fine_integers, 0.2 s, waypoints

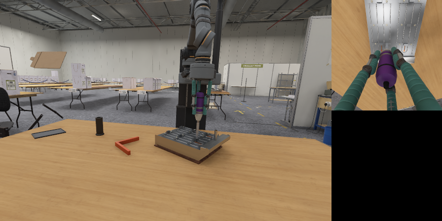R 597 47 956, 2 -1 -100, -98 -20 -1, 36. Base. Camera 1294 29 1086, -97 -18 -19, -19 98 2
59737,4690,95550,-24351,19809,-290,3638,0,0,0

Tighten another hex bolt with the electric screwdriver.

59773,4680,95239,-24329,19814,-351,38,0,1,0
